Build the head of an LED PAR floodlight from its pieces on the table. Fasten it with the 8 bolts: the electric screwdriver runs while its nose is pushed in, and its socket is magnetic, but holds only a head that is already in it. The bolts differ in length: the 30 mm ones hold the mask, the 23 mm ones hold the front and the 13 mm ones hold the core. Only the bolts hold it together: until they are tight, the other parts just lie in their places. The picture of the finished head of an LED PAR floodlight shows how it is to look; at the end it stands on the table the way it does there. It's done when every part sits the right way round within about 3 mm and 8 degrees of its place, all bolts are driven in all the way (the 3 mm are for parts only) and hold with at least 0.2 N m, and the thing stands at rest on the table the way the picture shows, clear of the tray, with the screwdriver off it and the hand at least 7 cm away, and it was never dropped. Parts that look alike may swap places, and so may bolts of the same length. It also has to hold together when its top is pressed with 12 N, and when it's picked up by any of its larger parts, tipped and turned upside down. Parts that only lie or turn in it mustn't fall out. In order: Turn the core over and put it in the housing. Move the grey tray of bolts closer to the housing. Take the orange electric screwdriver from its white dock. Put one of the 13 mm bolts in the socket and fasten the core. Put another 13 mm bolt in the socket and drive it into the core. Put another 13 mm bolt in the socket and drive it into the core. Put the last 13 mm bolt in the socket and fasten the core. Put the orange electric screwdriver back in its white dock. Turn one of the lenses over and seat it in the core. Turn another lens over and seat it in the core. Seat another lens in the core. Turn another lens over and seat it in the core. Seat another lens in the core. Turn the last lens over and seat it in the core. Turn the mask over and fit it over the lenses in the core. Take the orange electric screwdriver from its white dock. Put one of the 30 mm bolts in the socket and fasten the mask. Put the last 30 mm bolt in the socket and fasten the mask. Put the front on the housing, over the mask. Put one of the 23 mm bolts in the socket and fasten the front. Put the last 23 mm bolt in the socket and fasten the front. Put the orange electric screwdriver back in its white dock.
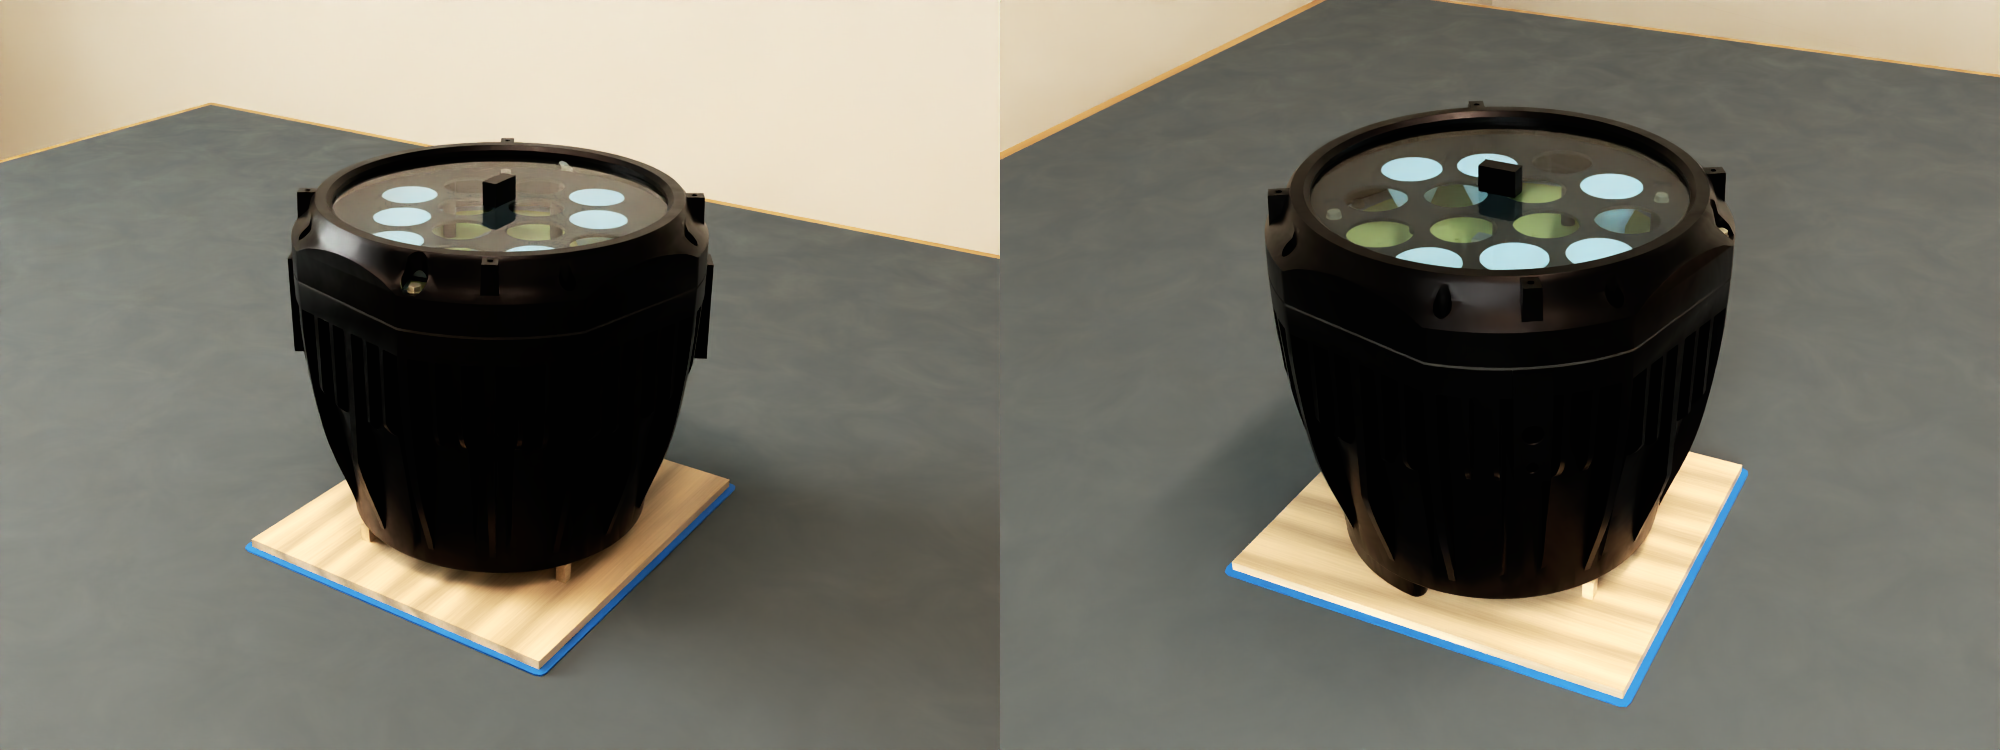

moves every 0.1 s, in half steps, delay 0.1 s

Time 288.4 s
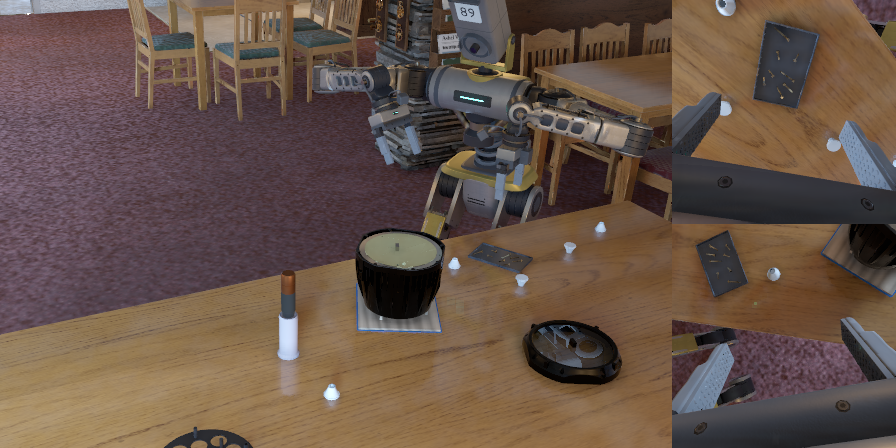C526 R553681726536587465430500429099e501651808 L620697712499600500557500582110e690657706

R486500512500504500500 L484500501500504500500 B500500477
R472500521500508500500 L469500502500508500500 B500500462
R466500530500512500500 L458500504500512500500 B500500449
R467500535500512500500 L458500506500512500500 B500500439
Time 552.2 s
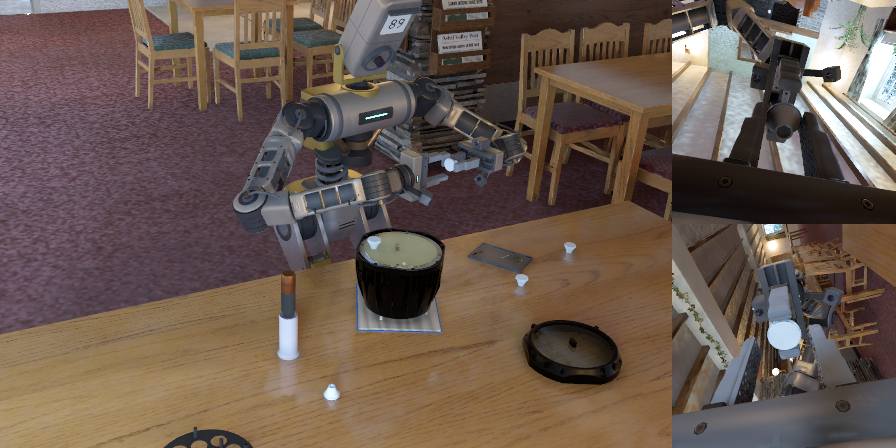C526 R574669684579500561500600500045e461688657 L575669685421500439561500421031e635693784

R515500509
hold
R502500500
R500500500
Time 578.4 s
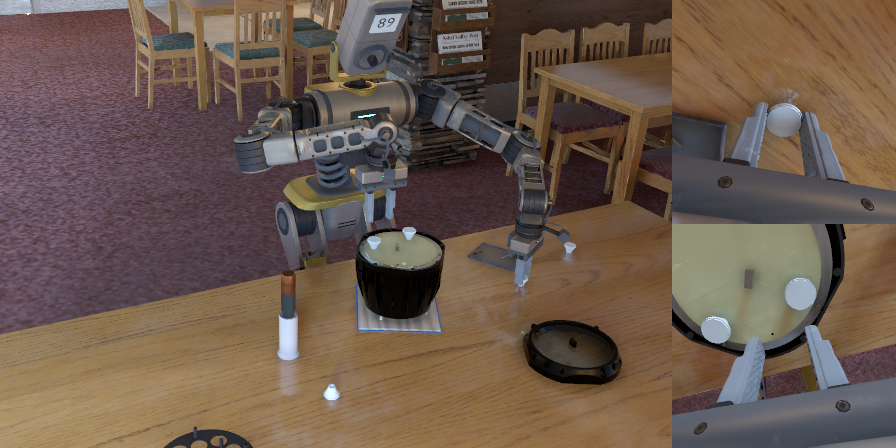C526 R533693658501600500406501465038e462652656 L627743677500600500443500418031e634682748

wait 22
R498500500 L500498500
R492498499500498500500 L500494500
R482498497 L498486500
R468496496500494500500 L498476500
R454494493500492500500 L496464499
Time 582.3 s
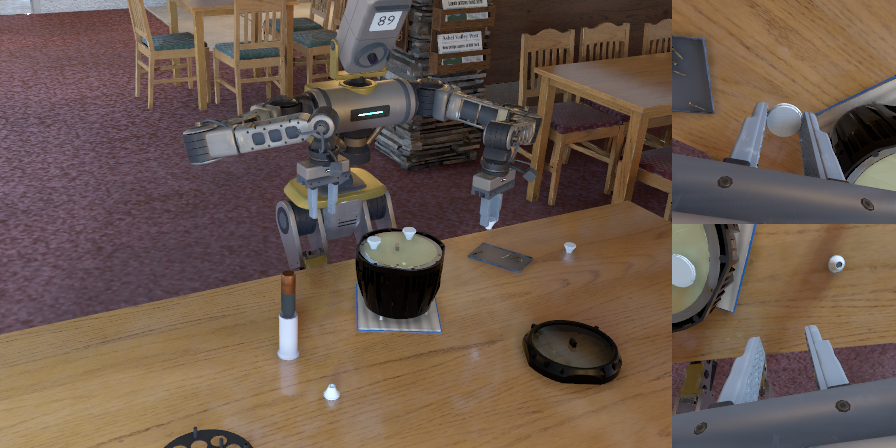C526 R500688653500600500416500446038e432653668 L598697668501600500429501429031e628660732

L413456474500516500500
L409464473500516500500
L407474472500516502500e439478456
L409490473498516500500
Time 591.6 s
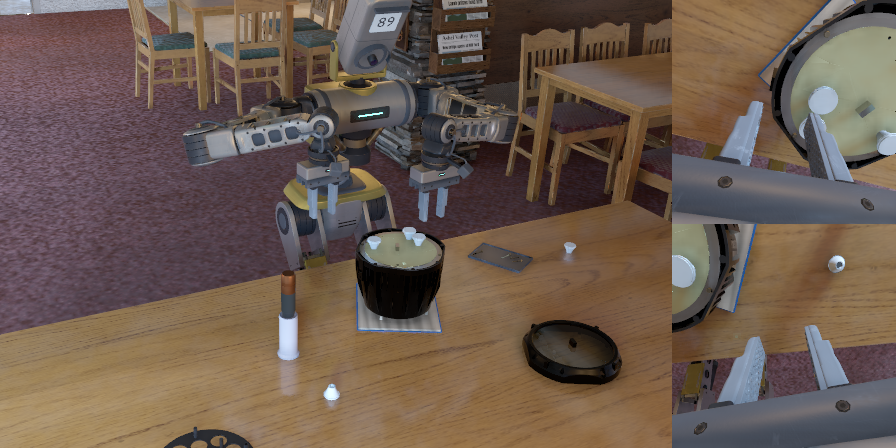C526 R500688653500600500416500446038e432653668 L566693664500600499414500449040e609654716

L548500550
L530502534
L519504518
L509500506
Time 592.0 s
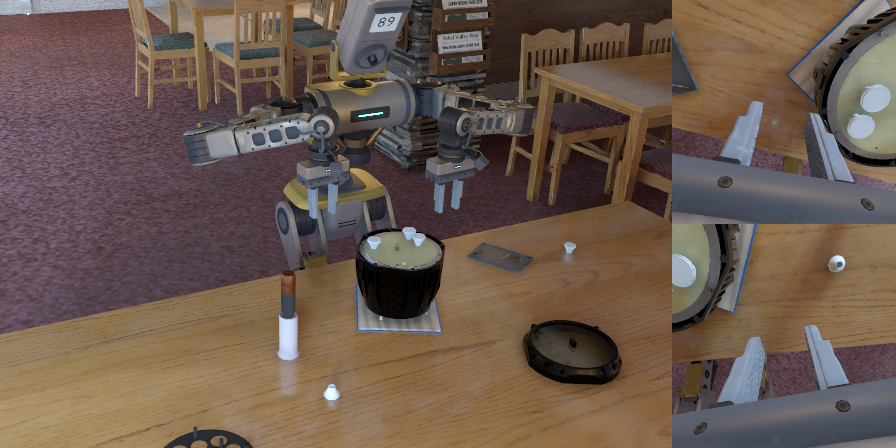C526 R500688653500600500416500446038e432653668 L575693673500600499414500449040e622652726

hold
L500500500
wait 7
R498500500 L498500500 B500500496
R487500502500502500500 L491500494500502500500 B500500482
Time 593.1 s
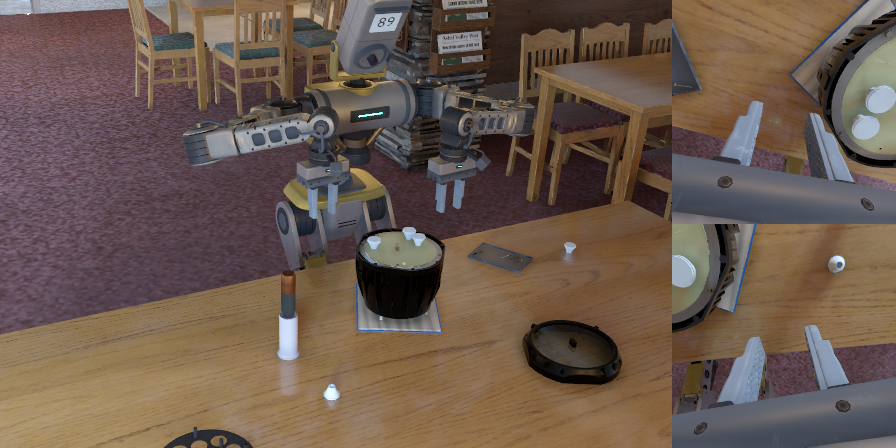C526 R500688653500600500416500446038e432653668 L575693673500600500414500449040e622652726

R468500506500508500500 L474500485500508500500 B500500464
R451500509500512500500 L457500478500512500500 B500500451
R455502512500512500500 L459500482500512500500 B500500449
R476500508 L479500492 B500500458
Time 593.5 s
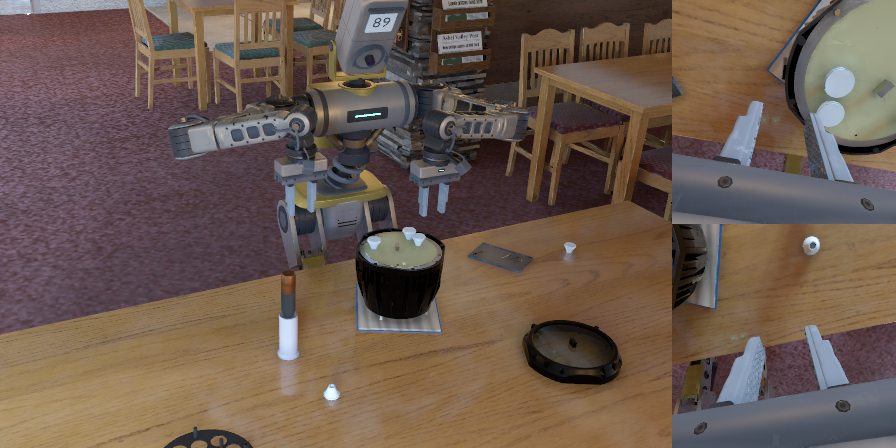C526 R480688657500600500408500462038e414654686 L558693664500600500407500464040e610652708

R506500499500498500500 L508500501500498500500 B500500475
R535500488500492500500 L533500510500492500500
R546500482502488500500 L544500514500488500500
R539500485502490500500 L538500513500490500500e533496520
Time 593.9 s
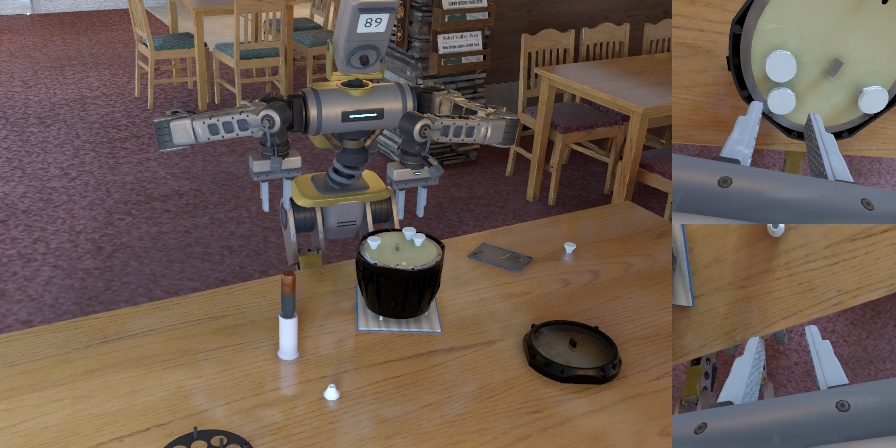C526 R474688660501600500406501467038e411654689 L553693662500600500405500469040e609652705

R520500492500494500500e517496485 L519500508500494500500
R507498497 L506498503
hold
hold
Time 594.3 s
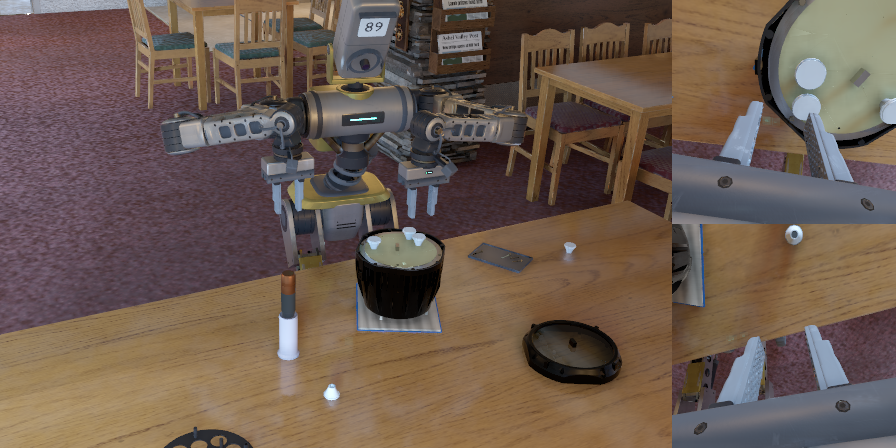C526 R480688657500600500408500462038e416653685 L558693664500600500407500464040e613652708

R500502500
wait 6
R500502498
R501510494
R500522488
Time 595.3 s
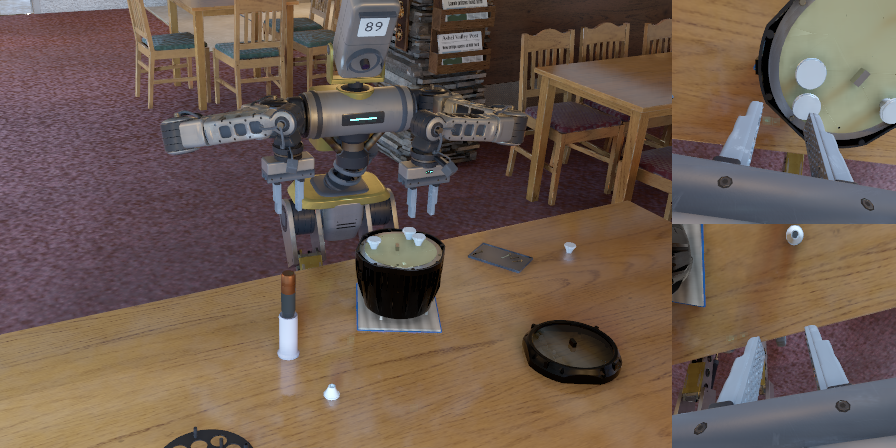C526 R480688657501600500407501462038e416653685 L558692664500600500407500464040e613652708

R499536482500498500500
R501548474500498500506
R499564463500498500500
R498576457500498500506
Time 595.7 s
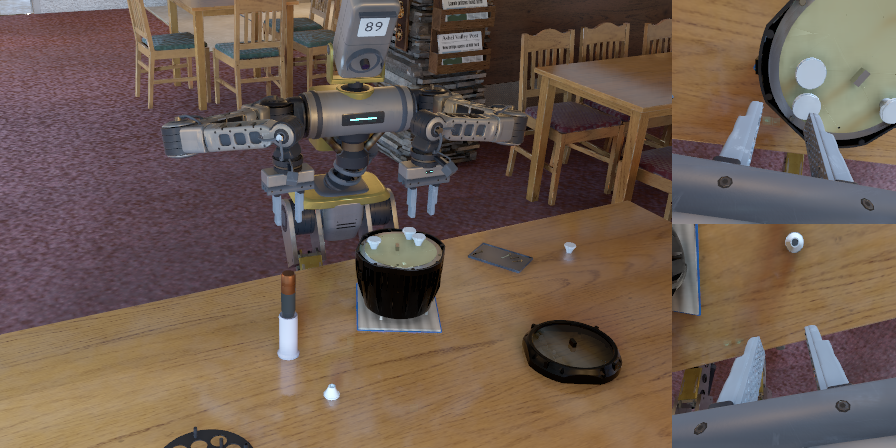C526 R480697652500600500408501461044e417657684 L558692664500600500407500464040e613652708

R498584455498496500500
R500588455498496500500
R498588455
R498584457500498500500e517522487
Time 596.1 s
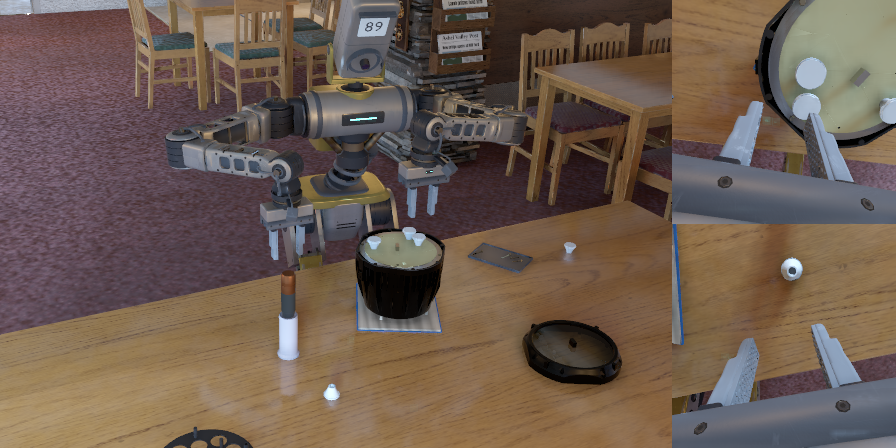C526 R480713644500600500409501459050e419662682 L558692664500600500407500464040e613652708

R499578463498496500500
R500566469
R500552478
R501538484
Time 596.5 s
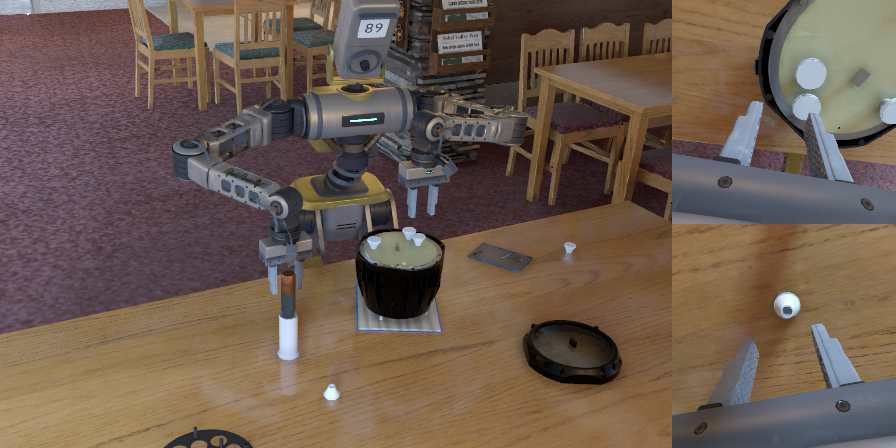C526 R480732635500600500410500457050e423668679 L558692664500600500407500464040e613652708

R500524492
R500512498
R500504500500500500500
hold
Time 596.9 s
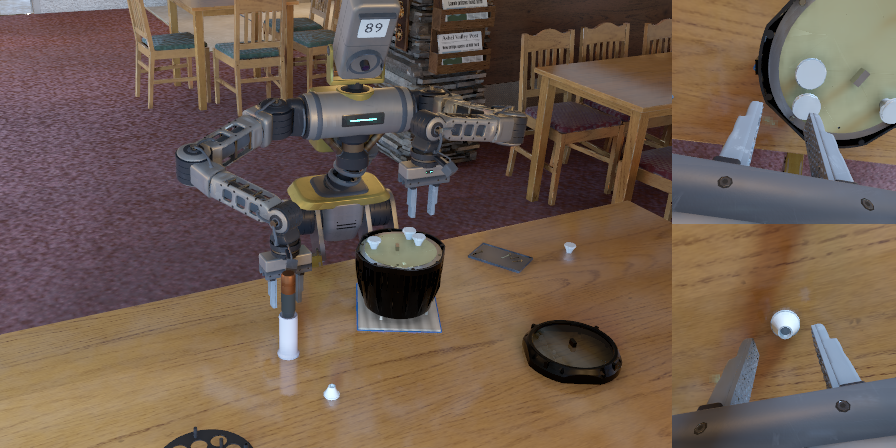C526 R480736634501600500410500457050e424669678 L558692664500600500407500464040e613652708

hold
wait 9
R500506500
R498514502
R498522502500500500494
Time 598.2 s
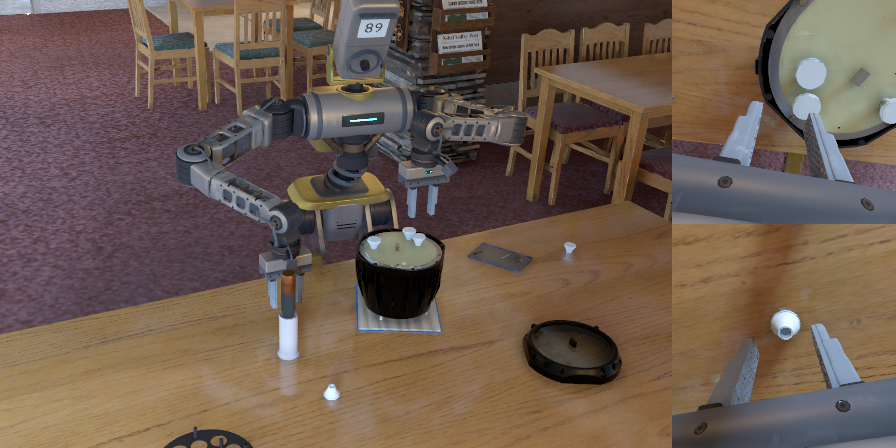C526 R480737634500600500410500457050e424669678 L558692664500600500407500464040e613652708

R500530500
R502532498
R500530500
R498524500
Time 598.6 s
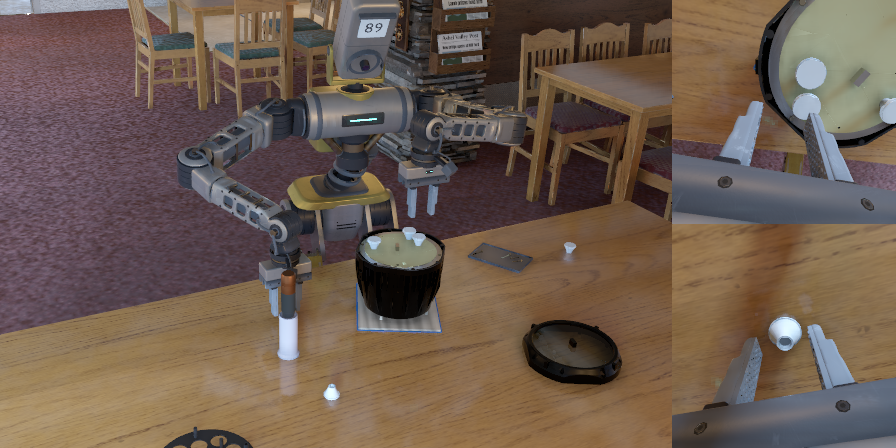C526 R480743634500600500410500457044e425672678 L558693664500600500407500464040e613652708

R500518500
R500510500
hold
hold
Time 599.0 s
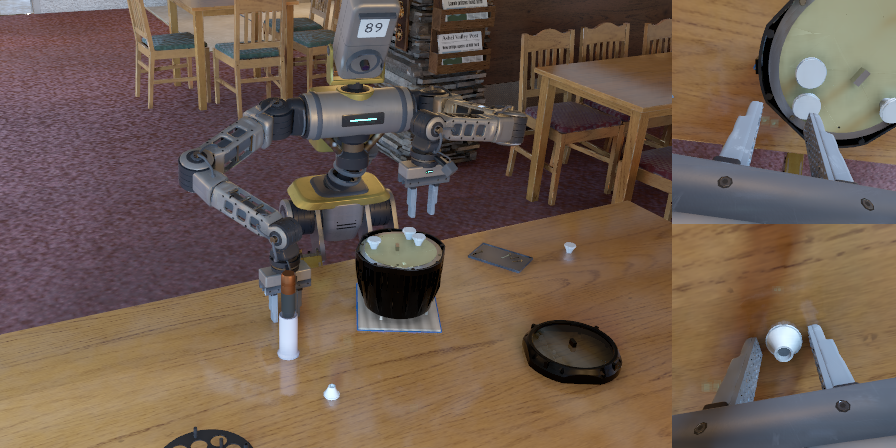C526 R479746634500600500410500457044e425673678 L558692664500600500407500464040e613652708

hold
hold
R500504500500498500491
hold
R500504500500500500500
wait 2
R500504500500500500496
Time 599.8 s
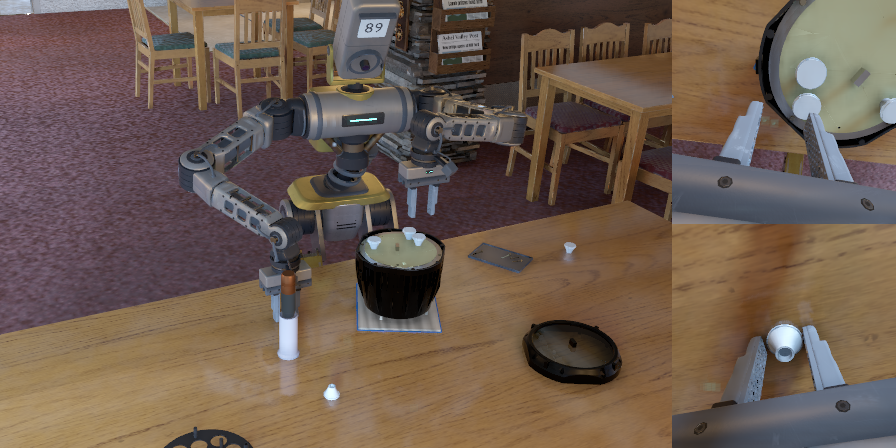C526 R480746634500600500410500457035e425673678 L558692664500600500407500464040e613652708

hold
R500504500500500500468
hold
hold
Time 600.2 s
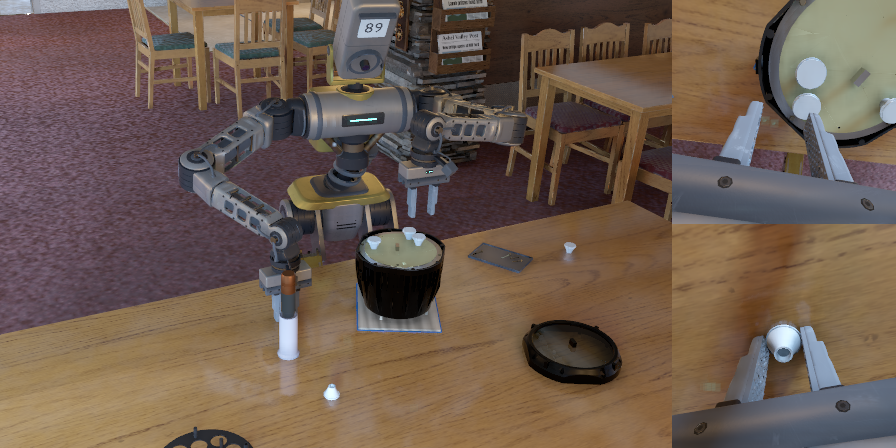C526 R480746634500600500410500457030e425673678 L558692664500600500407500464040e613652708

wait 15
R498502500 L500500500500500502500
R498496500 L500498502499498506500
R500486500 L501494504499496514500
R502470500 L503490507500494524500
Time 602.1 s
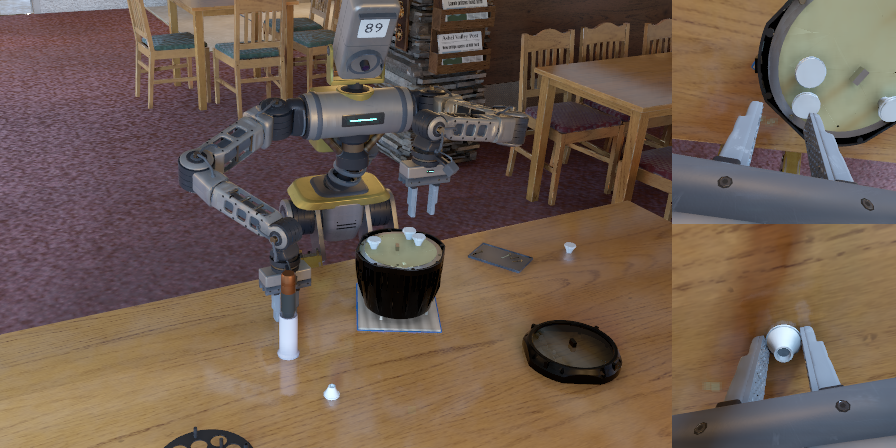C526 R479745634500600500410500457030e425673678 L558692665495600499407495463040e616653709

R506456503500498498500e491478502 L502486511498494534500
R511442506500496492500 L502482513495492546500
R520430512498494487500 L501476516496488554503
R531422518497492481500 L503474517497486558500
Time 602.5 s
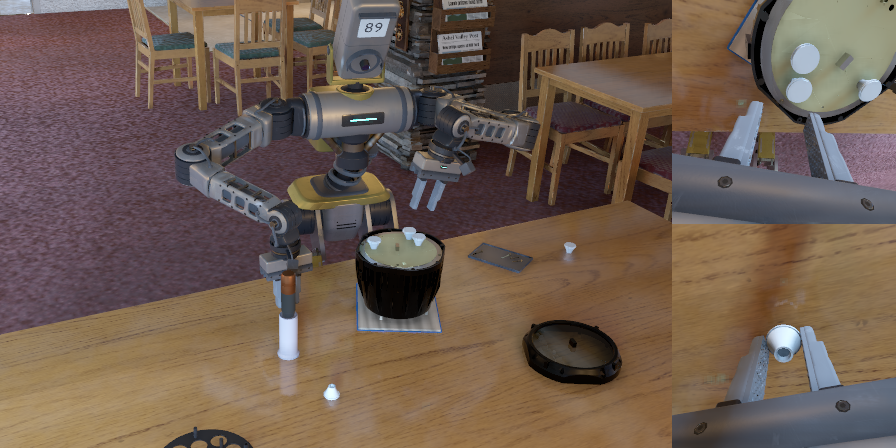C526 R481735635504600499411503455030e423669679 L559689667469595496414470459040e623658715

R543418522497490475500 L503472515497488558500
R552416524496486469500 L503470515495488560500e548546570
R560414526495484462500 L505468515495486560500
R565414531494482458500 L509466518497486560500
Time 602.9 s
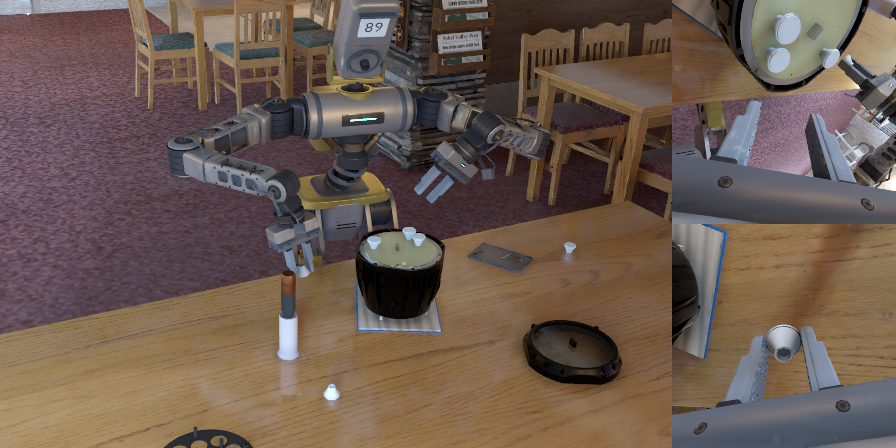C526 R493715640528596497419522446030e418664683 L560681671428568487444432452043e637671733

R569418533494482458500 L509466518497488560503
R573420534494480456500 L509466516495488560500
R575422534495480452500e493494507 L508466514495486558500
R575422536495478450500 L506468511496488554500e504542556
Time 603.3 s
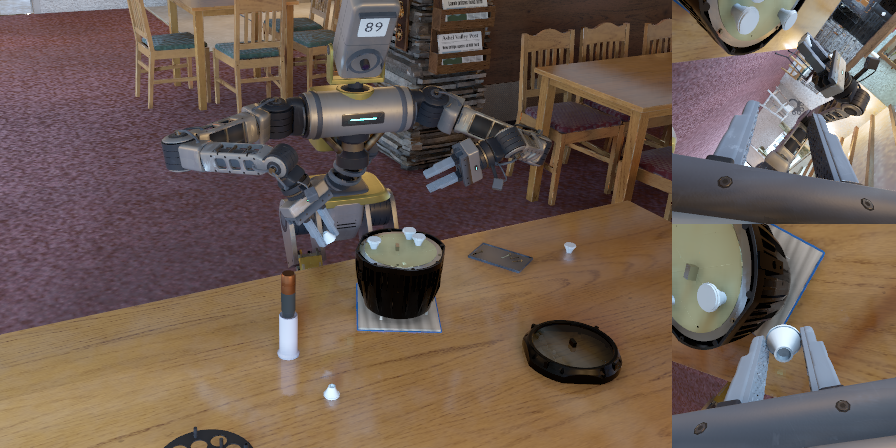C526 R509697648558581499439543433030e415663685 L561674675407530477484414451046e641682748

R576424541493478450500 L500472508497490546500
R578428541492478448500 L493480503497492536500
R577436543492476446500 L484488497499496526500
R579438543492476444500 L475490493499498516500
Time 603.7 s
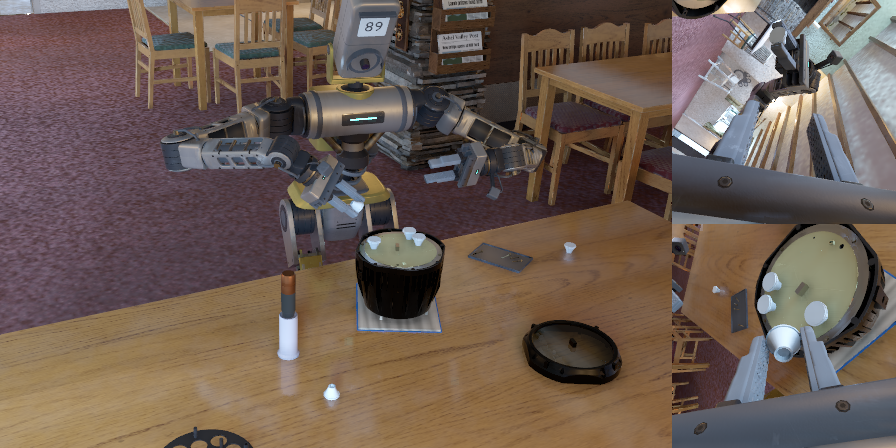C526 R525681657584554507471556422030e416665685 L560669675404503471512413452046e640689754

R581444546492476444500 L469494492
R578454549492476446500 L471500492
R571466546493478450500 L477500494
R558478537494482456500 L485502495
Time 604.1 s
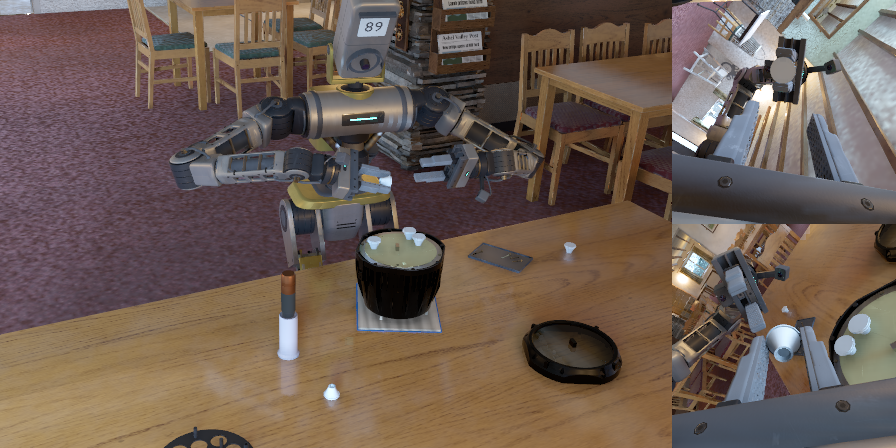C526 R542671667596518521508556417030e424677681 L554669674404500471514413453046e638691751

R544486527494486466500 L493500497
R529492518496490477500 L496500499
R518498512499496486500
hold
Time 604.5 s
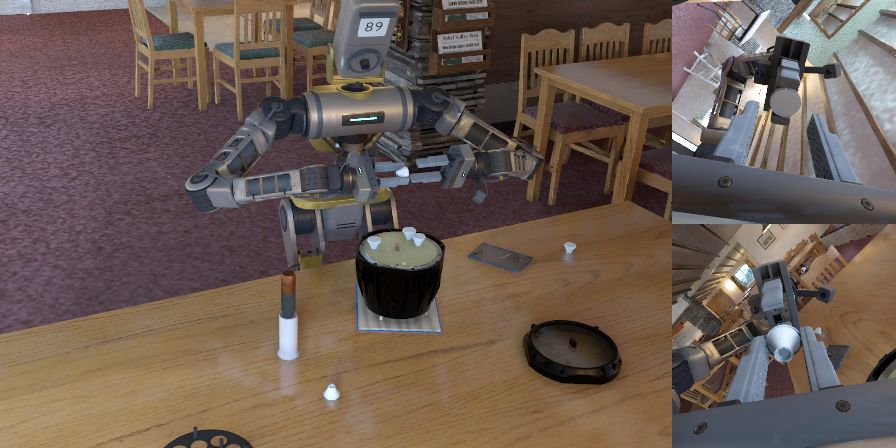C526 R549669671596500528524550417030e431688680 L553668673404500471514413453046e638691750

R502500502
hold
hold
hold
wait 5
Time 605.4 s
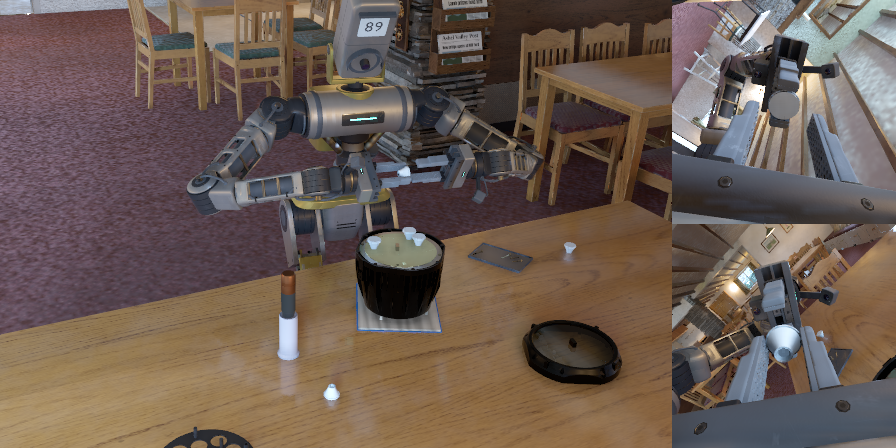C526 R549669671596500528524550417030e431688680 L553669673404500471514413453046e638691750

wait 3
L496502497
L493502497
L487502493
L481500492
L479500490
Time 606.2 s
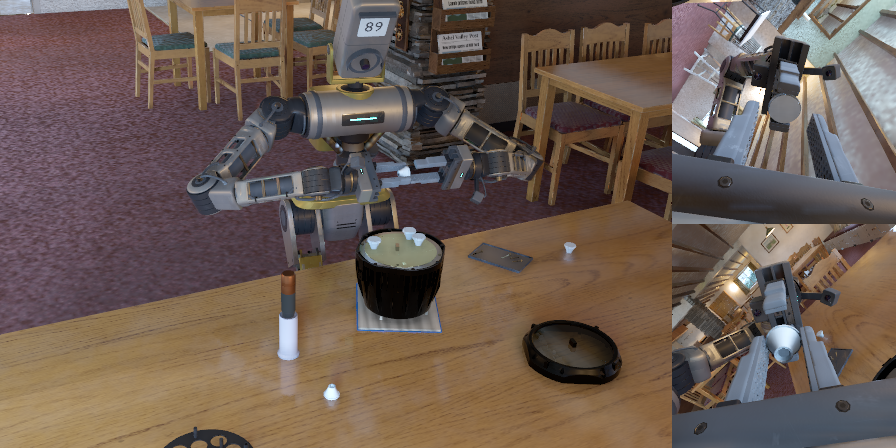C526 R549669671596500528524550417030e431688680 L552669673404500471514413453046e637691749

L479500492
L485500495
L491500496
hold
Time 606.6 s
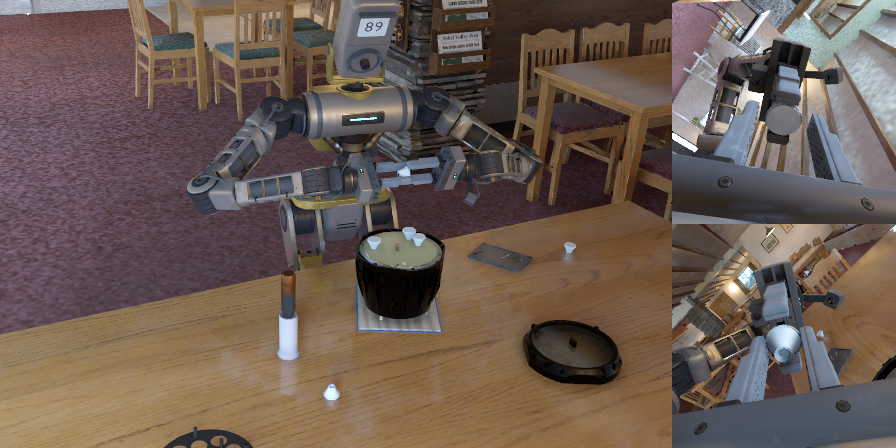C526 R549669671596500528524550417030e431688680 L547669671404500471514413453046e636692745

hold
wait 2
L500500500500500502460
L500500500500500502460
L500500500500500500466
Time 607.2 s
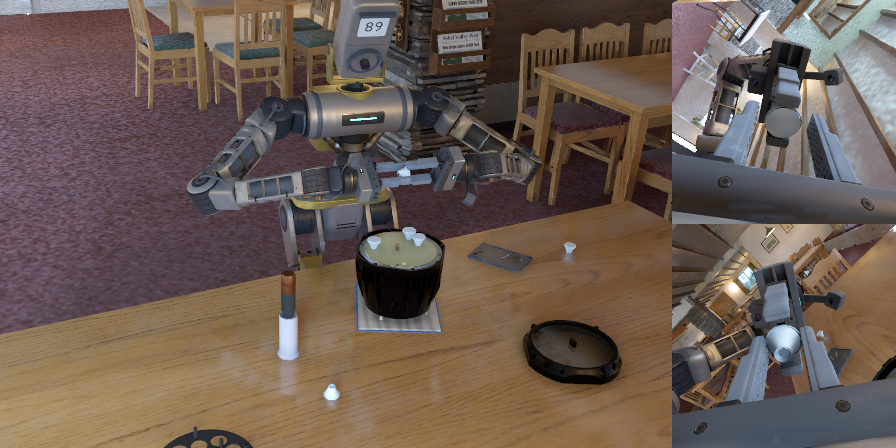C526 R549669671596500528524550417030e431688680 L547669671404500471515413453034e635692745

hold
hold
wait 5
R500500500500498500515 L500500500
hold
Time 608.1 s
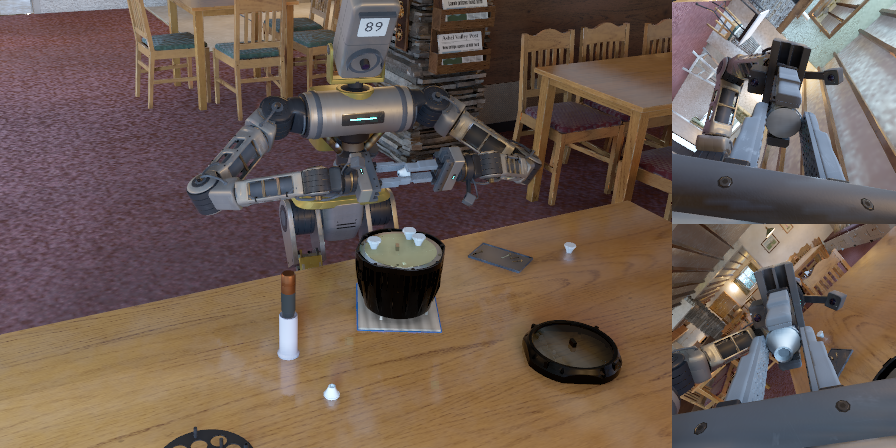C526 R549669671596500528524550417030e431688680 L547669671404500471515413453031e635692745

hold
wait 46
R498500500
R494500499
R489500496
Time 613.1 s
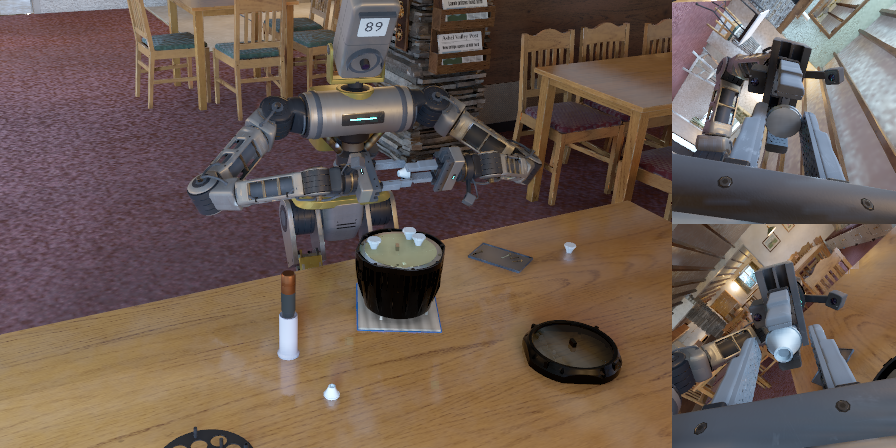C526 R549669671596500529525550417045e431688680 L547669671404500471515413453031e635692745

R475500491500500502500
R461502489499502504500 L504502501
R452506487500504508500e456476520 L508504500501500496500
R444510485503508517500 L511506496502500490500
